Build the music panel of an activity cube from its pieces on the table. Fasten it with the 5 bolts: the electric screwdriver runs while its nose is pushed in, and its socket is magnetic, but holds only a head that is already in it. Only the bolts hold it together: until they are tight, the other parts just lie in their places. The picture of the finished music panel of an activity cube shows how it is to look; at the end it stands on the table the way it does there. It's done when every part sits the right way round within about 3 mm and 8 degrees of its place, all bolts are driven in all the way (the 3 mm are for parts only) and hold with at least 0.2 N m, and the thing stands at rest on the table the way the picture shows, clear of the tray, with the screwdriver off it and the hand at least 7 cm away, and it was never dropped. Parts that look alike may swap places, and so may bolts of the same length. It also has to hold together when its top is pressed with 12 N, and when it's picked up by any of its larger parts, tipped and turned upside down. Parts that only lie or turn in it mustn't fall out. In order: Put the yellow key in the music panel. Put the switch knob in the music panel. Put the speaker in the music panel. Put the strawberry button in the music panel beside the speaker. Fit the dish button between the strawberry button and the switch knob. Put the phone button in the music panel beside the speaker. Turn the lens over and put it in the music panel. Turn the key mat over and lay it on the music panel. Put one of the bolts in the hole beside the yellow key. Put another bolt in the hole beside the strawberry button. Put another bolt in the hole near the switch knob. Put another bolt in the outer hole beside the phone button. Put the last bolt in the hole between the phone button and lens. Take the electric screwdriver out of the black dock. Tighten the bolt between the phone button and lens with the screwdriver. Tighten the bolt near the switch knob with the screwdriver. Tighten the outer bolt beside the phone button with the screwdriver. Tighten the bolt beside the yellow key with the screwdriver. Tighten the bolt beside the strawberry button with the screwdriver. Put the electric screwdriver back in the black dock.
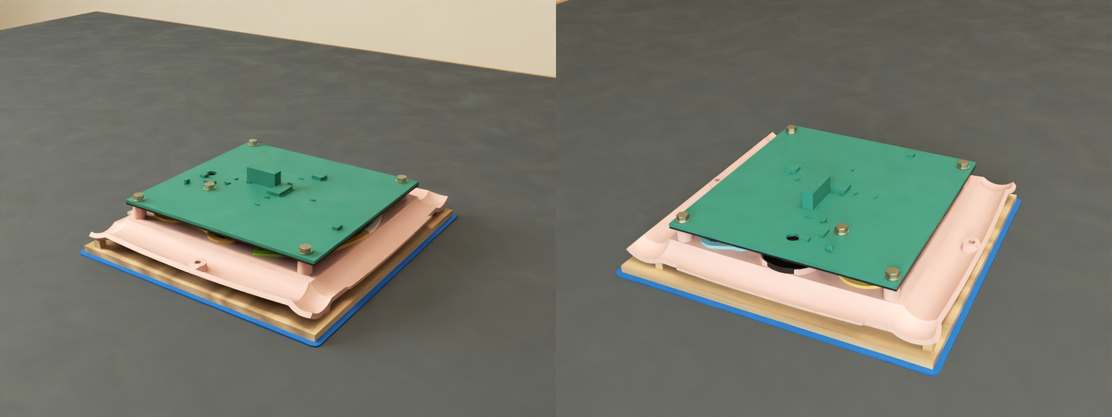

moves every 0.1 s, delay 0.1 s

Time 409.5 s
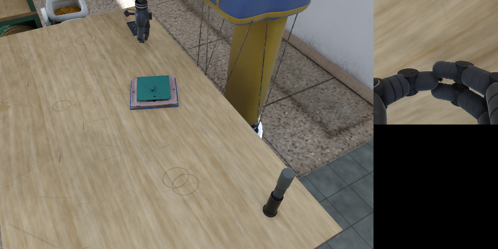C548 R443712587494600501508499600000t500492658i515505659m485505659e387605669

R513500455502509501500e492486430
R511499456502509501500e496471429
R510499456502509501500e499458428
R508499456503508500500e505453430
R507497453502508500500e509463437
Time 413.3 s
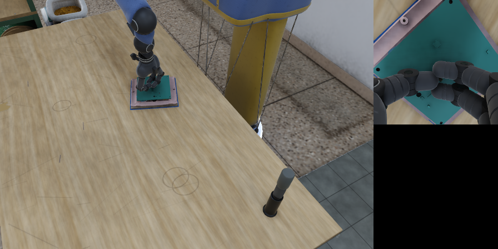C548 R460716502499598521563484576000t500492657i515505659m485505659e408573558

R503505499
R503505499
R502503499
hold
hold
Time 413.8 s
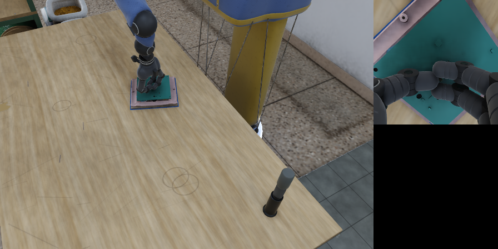C548 R460718502499598521563484576000t500492657i515505659m485505659e408575557

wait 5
R501500500
R502500500
R502500500
R502500500
hold
R501501500
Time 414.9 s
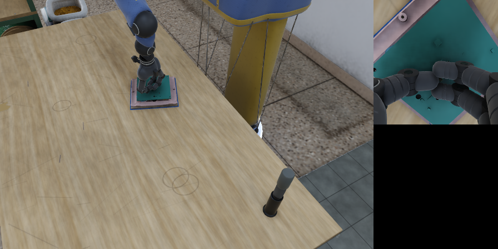C548 R461719502499598521563484576000t500492657i515505659m485505659e409576557

hold
R501499500
hold
hold
hold
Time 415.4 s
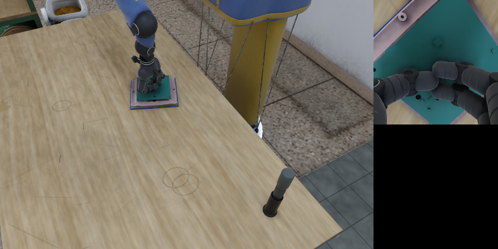C548 R461719502499598521563484576000t500492657i515505659m485505659e408576557

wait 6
Rt500499500i500502500m500502500
Rt500494501i500507501m500507501
Rt500491501i500510501m500511501
Rt500491501m500510501
Rt500493501
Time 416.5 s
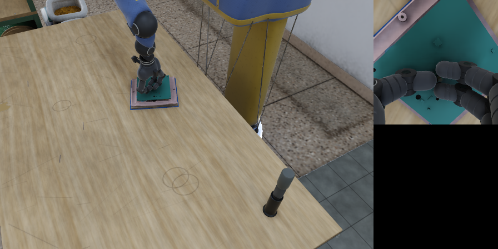C548 R461719502499598521563484576001t500488657i515511660m485511660e408576557

Rt500495502
Rt500499501
Rt500501500
hold
Rm500499500
R501497500
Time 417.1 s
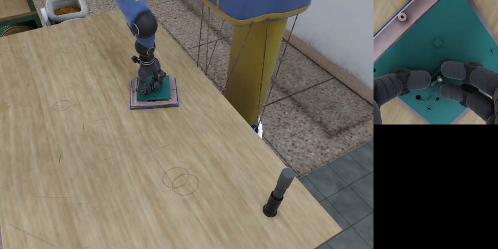C548 R461719502499598521563484576011t500482659i515516660m485517660e408576557

R501494500
R502492499
R502492499
hold
R501498500
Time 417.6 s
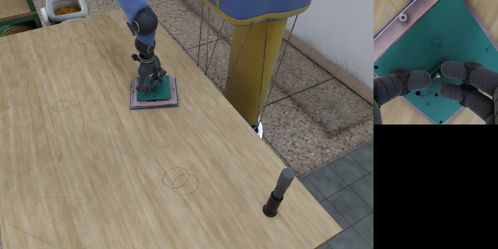C548 R461716502499598521563484576011t500482658i515516660m485516660e408574558

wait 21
R501498500
R501494500499501499500
R500489501497504497500
R499490502495511491500
R499495503492517486500
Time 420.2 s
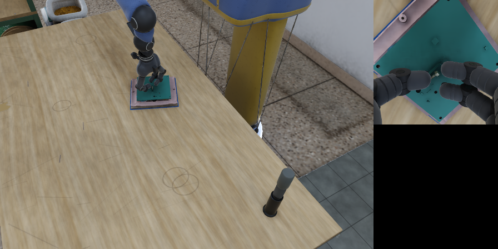C548 R461714502502598519565484574011t500482658i515516660m485516660e406573561

R498497504489519485500e466516564
R499497504488519485500
R500496503487519485500
R500498504486519486500
R501498504485519487500e481538578
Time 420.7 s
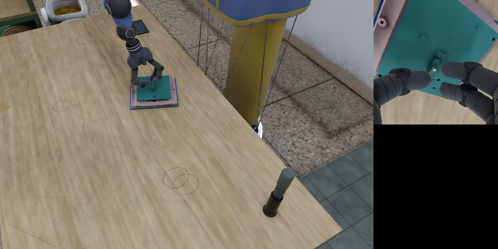C548 R461712503530595495582477553011t500482658i515516660m485516660e389584595

R501498504484520488500
R501499504482521488500i500499500
R502499505480522489500t500501500
R502499505479523490500e509553585
R502500504479522492500
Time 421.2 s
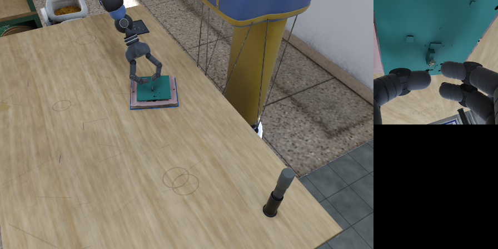C548 R461711504539579453592471527010t500482658i515515660m485516660e384606637

R502501503480520494500e518546564
R503502503481519496500
R503501502482518498500
R503501502483517498500e527549540
R503503502484515499500
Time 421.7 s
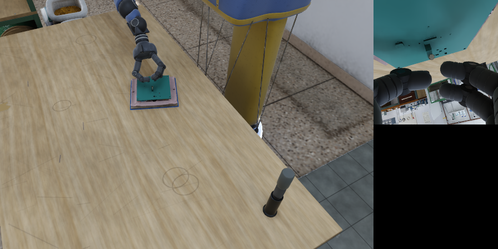C548 R461711505522554419594467503009t500483658i515515660m485516660e393631668

R503504502486514500500
R503508500490510500500
R502512498
R502509497
R502503498
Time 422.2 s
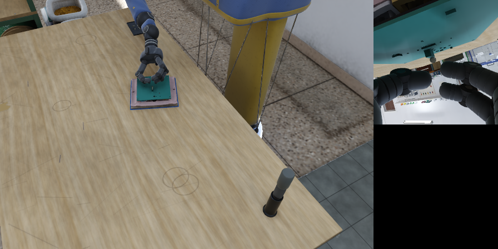C548 R461713505506537407593465492009t500483658i515515660m485516660e404650676

hold
hold
hold
hold
hold
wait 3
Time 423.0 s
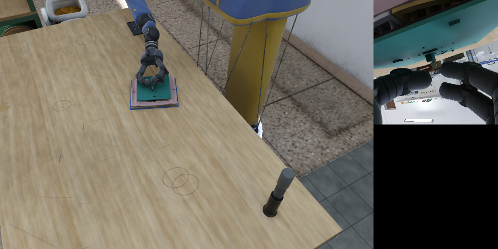C548 R461714504505536407593465492009t500483658i515515660m485516660e405651676

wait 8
R501500499
R501502497
R501504496
R502503496
R502502496
R502501496
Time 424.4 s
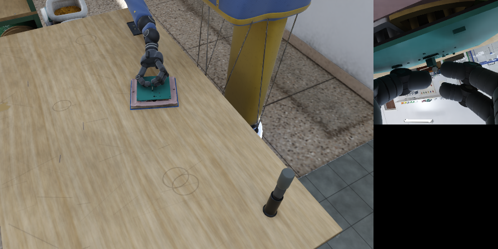C548 R461716503505536407593465492009t500483658i515515660m485516660e405653675

R501500497
R501499498
hold
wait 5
R501500500
R501501500
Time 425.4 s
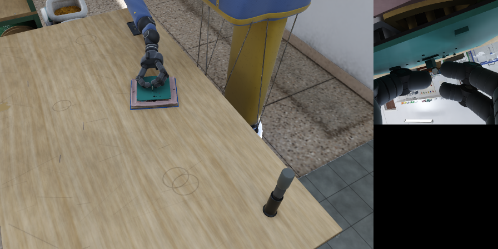C548 R461717502505536407593465492009t500483658i515515660m485516660e405653674

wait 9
R501499499
hold
hold
hold
hold
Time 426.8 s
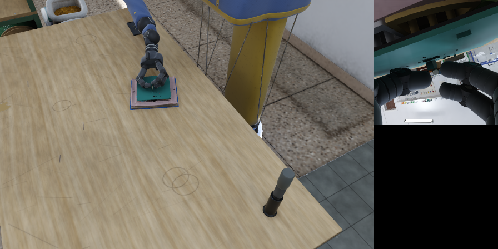C548 R461717502505536407593465492009t500483658i515515660m485516660e405654674

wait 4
R502499499
hold
hold
hold
R501499500
hold
hold
hold
Rt500504500i500495500m500496500
Rm500495500
Rt500504500i500495500m500495500
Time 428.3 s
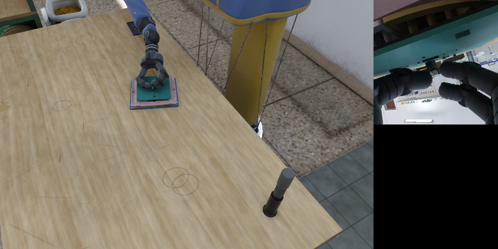C548 R461717501505536407593465492005t500485658i515513661m485514660e405654673

Rt500504500i500495499m500495500
Rt500504500m500495500
Rt500504500
Rt500500499i500499499m500500499
hold
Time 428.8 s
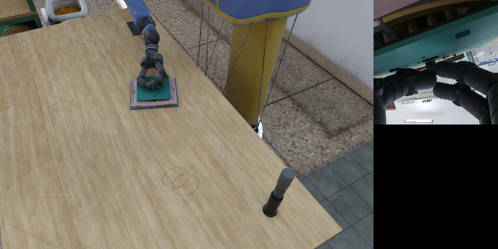C548 R462717501505536407593465492000t500490659i515508660m485507660e405654673

hold
Rt500501499i500498499m500499500
Rt500501500i500498500m500499500
hold
hold
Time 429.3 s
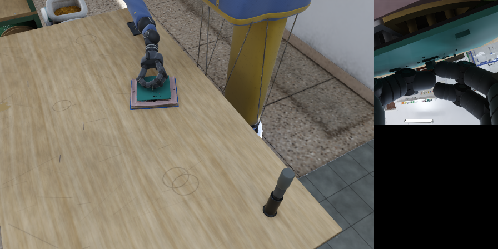C548 R462717501505536407593465492000t500489658i515508660m485508659e405654673

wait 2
R501498499500499500500e497495499
R501496499
R502494498
R502493498
R502492499
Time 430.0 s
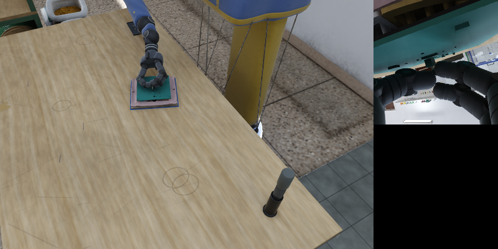C548 R462716501506536407593465492000t500489659i515508660m485508659e405652673

R502493500
hold
R501498499
hold
R501499500
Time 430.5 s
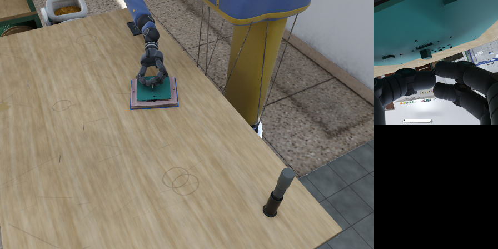C548 R462713501506536407593465493000t500489659i515508660m485508659e404652673

hold
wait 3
R502499501502500501500
R503499502504499501500
R504498502506498500500
R505498503508498500500
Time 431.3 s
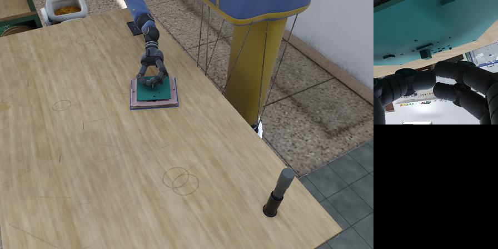C548 R462713502506539408594466492000t500489659i515508660m485508659e403650673

R505498504509497501500
R504498504510497501500e485475488
R503497504510498501500
R504496503510497501500
R504497503510497501500
